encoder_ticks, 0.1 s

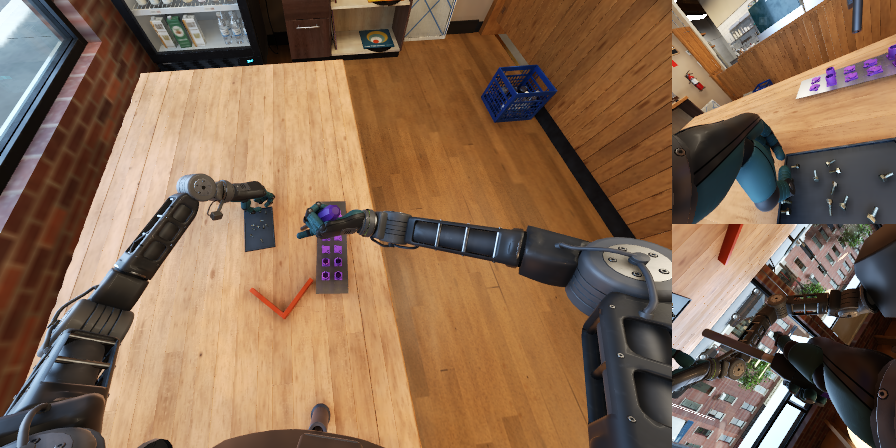R joints 80 30 -114 97 -133 -47 118, 473 113 238, 55 81 18, -83 53 17, 0, tips 65 95 79, 21 34 78, 5 29 68, -11 35 70. L joints 22 45 -26 84 78 -60 -41, 558 296 16, -2 -11 -99, -66 74 -7, 3, tips 18 -34 107, 18 -60 108, 6 -44 74, -10 -41 66. Torso joints 321. Base. Head 7 66. Camera 219 7 702, 41 5 -91, 12 -99 0
2960,2390,745,3147,536,1513,3394,0,65,95,79,21,34,78,5,29,68,-11,35,70,2303,2557,1753,3009,2941,1370,1580,3,18,-34,107,18,-60,108,6,-44,74,-10,-41,66,321,0,0,2048,2128,2794

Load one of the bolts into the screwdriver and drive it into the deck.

2963,2391,745,3148,537,1515,3396,0,64,96,79,21,34,73,5,31,62,-11,37,67,2295,2557,1753,3017,2934,1377,1589,2,18,-34,107,19,-59,108,6,-43,74,-10,-41,66,321,0,0,2048,2127,2794
